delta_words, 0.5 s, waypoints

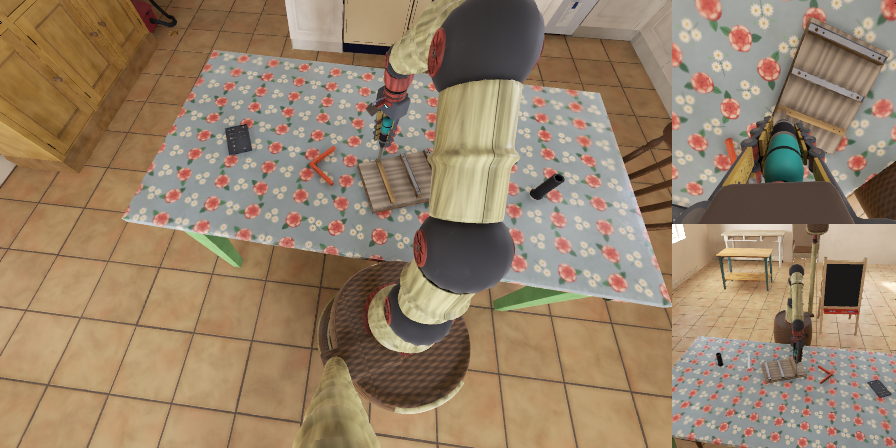R 167 704 637, 1 100 1, 61 1 -80, 34. Base. Camera 1632, 0 92 40, 100 0 0

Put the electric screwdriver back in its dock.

R up 1 tipaway 0 close 34 B500500500
